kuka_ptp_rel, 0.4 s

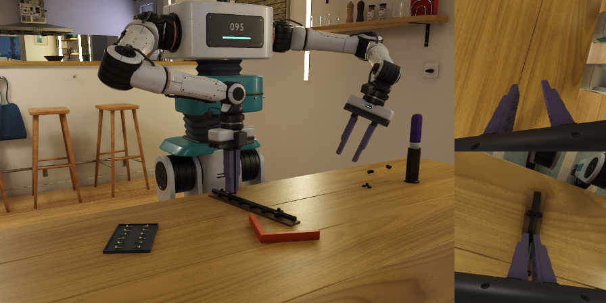R joints 68 36 -103 122 -119 79 -99, 305 -114 44, 1 0 -100, -17 98 0, 7. L joints 79 60 -98 101 -76 73 -28, 389 243 112, -21 -31 -93, -85 -40 33, 41. Torso joints 407. Base. Camera 1261 -707 379, -84 51 -20, 52 86 0

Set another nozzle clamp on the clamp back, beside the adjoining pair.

R: GRIP(0.0)
L: PTP_REL {A1 -0.97, A2 5.70, A3 0.34, A4 3.45, A5 -3.71, A6 0.14, A7 -17.61}
